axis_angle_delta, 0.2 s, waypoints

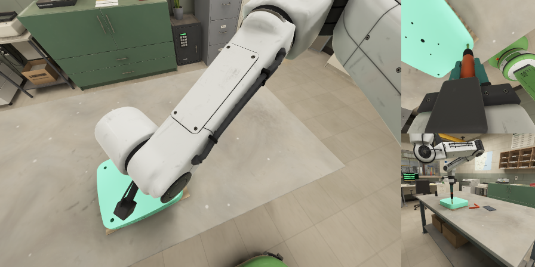R 641 227 975, 0 -1 -100, -49 -87 1, 30. Base. Head -20 56. Camera 509 171 1369, 52 -19 -83, -34 -94 0

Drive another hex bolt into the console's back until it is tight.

position: 0.0 -0.2 0.4; rotation: 0.84 0.54 0.08 0.7; gripper: 0.1
base: 0.0 0.0 0.0
